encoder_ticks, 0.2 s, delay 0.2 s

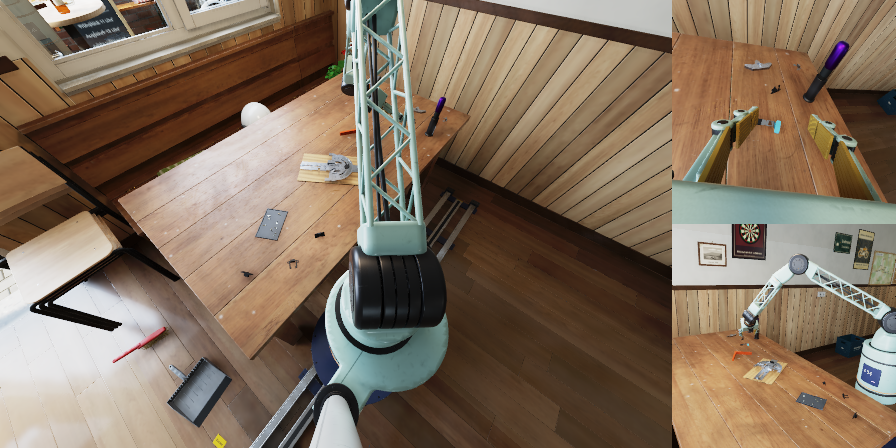R joints 48 61 84 -80 46 121, 514 -907 888, -33 -70 -64, -94 31 15, 99. Torso joints 155. Base. Head -50 57. Camera 25 156 1571, 35 -42 -84, -77 -64 0
2599,2739,3006,1133,2569,3427,99,155,0,0,2048,1476,2699

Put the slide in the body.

2605,2803,2974,1015,2574,3619,99,155,0,0,2048,1476,2699
